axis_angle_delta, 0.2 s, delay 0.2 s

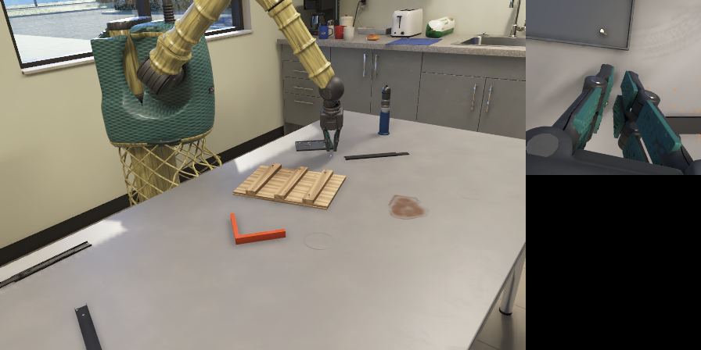R 735 -231 804, -1 26 -97, 100 3 0, 12. Base. Camera 831 -1718 1374, -22 88 -42, 98 21 -6

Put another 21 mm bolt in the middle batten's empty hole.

position: -0.8 1.4 1.6; rotation: -0.09 -0.03 1.00 26.0; gripper: 1.6
base: 0.0 0.0 0.0
